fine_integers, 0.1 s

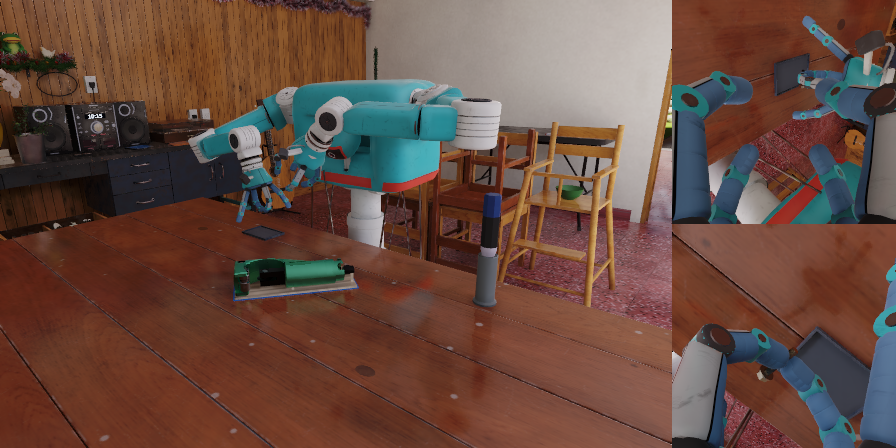R 333 -103 854, -4 27 -96, -20 -95 -26, 0, tips 0 -5 111, 85 0 118, 0 7 111, -76 0 122. L 384 70 986, -1 -70 -71, 71 -51 49, 58, tips 0 36 123, 36 0 123, 0 -36 124, -36 0 124. Base. Camera 1146 902 1216, -71 -64 -30, -67 75 -2
33324,-10294,85383,-28558,2782,1037,0,0,-540,11119,8472,0,11773,0,696,11083,-7571,0,12157,38402,6974,98606,22178,9111,-3900,5777,0,3553,12309,3559,0,12332,0,-3564,12354,-3558,0,12360,0,0,0

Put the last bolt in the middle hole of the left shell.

33855,-9727,85836,-28001,4931,1354,0,0,-136,10845,8575,0,11728,0,-302,10279,-7612,0,12139,38404,6976,98603,22178,9112,-3902,5782,0,3520,12306,3572,0,12327,0,-3579,12350,-3571,0,12354,0,-1,2
